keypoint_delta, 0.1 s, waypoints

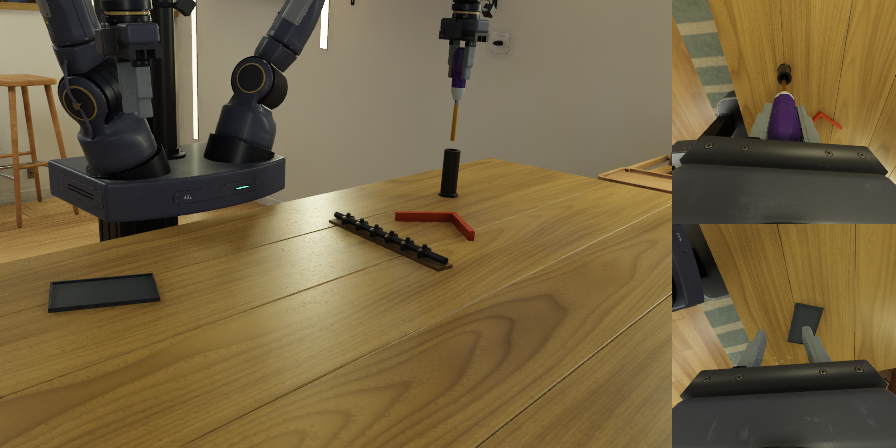R -291 138 973, 5 100 3, 60 -1 -80, 50. L 292 104 1536, -1 100 -1, 60 0 -80, 31. Base. Camera 397, 1 30 95, 100 -5 0

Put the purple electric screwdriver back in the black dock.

R479483486491501493491501493 L500499498480501527518501476 B500499500
